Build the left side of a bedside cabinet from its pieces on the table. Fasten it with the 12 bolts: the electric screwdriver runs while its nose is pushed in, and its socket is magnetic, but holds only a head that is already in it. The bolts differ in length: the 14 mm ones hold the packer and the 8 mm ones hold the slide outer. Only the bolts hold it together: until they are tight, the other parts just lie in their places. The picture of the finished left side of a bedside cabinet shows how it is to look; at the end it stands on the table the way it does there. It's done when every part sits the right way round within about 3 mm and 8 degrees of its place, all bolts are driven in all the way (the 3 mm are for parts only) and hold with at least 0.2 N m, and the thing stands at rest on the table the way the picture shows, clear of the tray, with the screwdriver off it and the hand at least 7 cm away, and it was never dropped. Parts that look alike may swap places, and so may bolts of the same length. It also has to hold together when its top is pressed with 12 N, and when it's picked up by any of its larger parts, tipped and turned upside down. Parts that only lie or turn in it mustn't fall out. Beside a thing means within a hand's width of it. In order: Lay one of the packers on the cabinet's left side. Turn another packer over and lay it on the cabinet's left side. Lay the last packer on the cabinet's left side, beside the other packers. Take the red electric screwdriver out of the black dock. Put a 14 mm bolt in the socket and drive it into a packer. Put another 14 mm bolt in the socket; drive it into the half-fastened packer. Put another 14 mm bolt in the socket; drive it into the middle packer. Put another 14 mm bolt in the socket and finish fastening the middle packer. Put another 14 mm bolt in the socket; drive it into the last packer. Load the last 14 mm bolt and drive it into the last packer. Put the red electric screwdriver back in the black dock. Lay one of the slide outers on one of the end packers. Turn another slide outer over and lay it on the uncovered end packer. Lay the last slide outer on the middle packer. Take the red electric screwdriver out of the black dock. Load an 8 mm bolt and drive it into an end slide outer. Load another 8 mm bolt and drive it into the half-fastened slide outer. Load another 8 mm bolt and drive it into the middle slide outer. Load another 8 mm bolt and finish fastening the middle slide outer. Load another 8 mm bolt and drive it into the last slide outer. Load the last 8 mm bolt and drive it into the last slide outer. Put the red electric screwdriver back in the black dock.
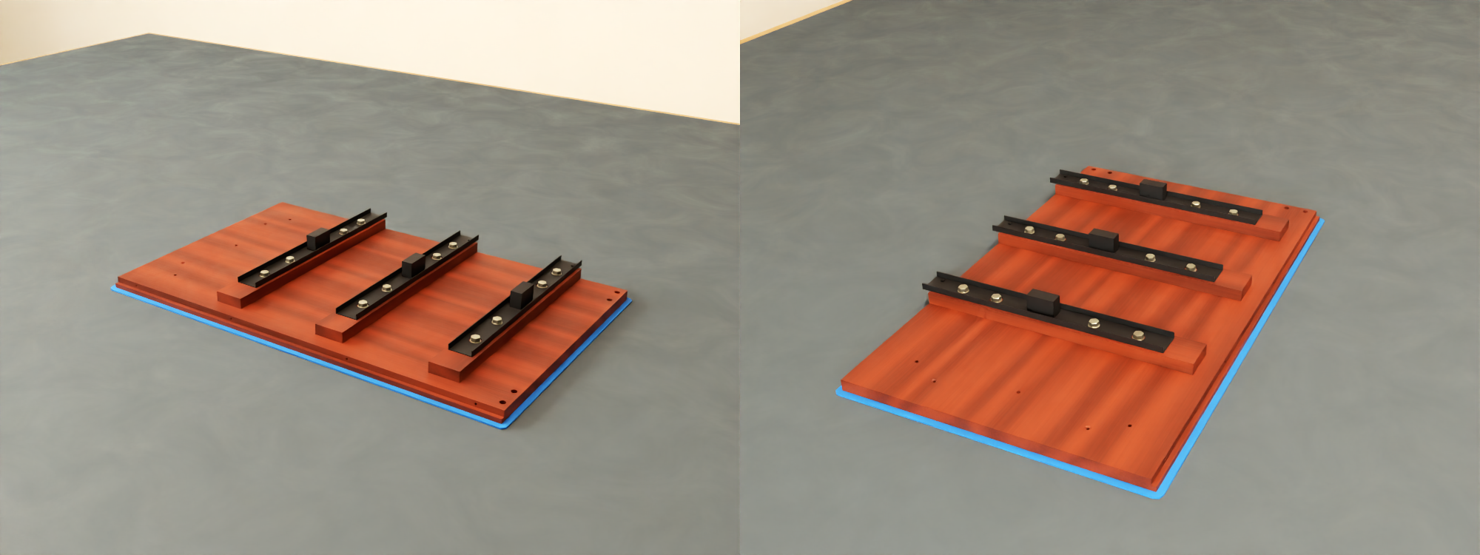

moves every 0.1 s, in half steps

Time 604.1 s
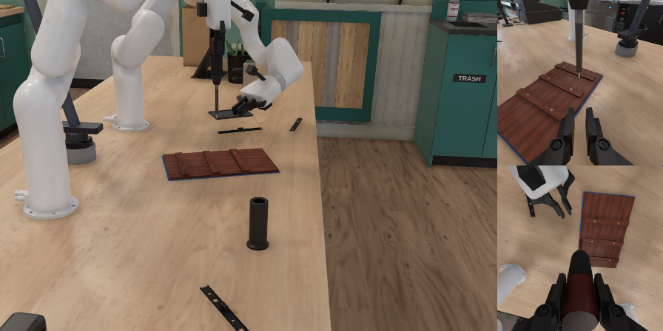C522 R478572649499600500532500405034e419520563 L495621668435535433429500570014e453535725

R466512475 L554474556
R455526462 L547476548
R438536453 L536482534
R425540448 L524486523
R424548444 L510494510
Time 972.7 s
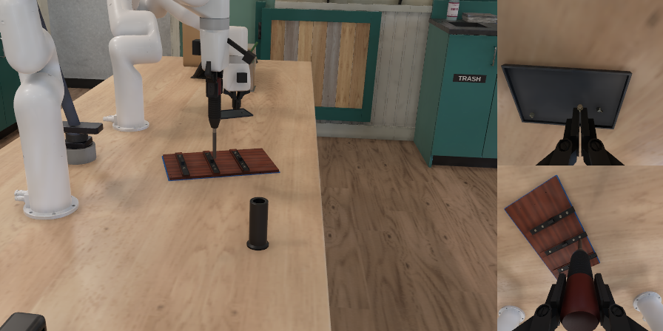C522 R479591605500600500478500403034e388510552 L490642755498599486589508546002e395538770

L498470416484456529500
R500498500 L496480399484446538500
L496484389485442542500e563494490
L497482385487442546500
R499494504500502500500 L498482389490442549500
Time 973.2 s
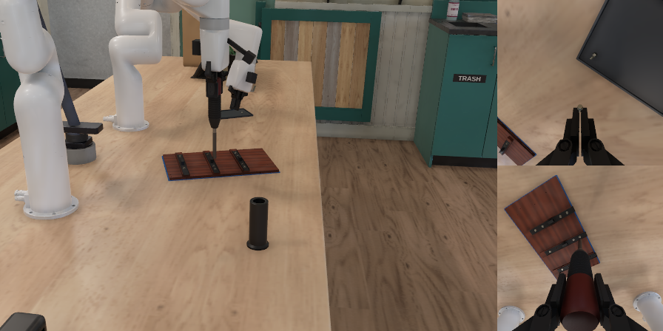C522 R479591605500600500478500403034e388510552 L489637730477592469551539577002e408535767

R497490514500506500500 L500480388492444551500
R494480531500512500500 L499482392495448554500e570510486
R487468553500520500500 L500482390499448557500
R485454566500528500500 L499480392503452558500
R482446578500532500500 L500478390504454560500e567518479
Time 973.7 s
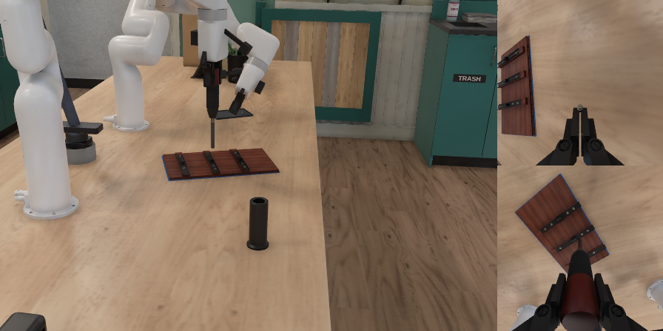C522 R477585615500600500464500407034e390511554 L489631701455574450488550586002e427536761

R481444584500534500500 L499478394506458560500
R482442590500536500500 L497480391508462563500
R483446586500536500500 L499478392510466563500e567532473
R486454581500534500500 L499480392512468564500
R492464572500526500500 L496482399513474558500
